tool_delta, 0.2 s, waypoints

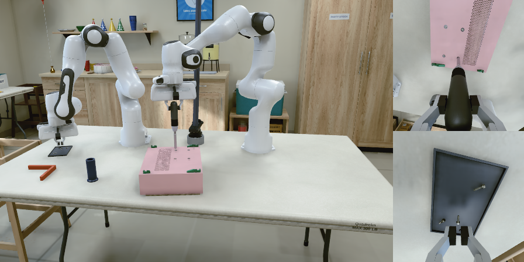R -765 573 1676, 0 100 0, -94 0 -35, 7. L -104 315 1396, 1 100 -3, -98 0 -18, 32. Camera 617, 0 29 96, 100 1 0

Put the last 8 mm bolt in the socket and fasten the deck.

R500500500500500500502 L499500504500500500468
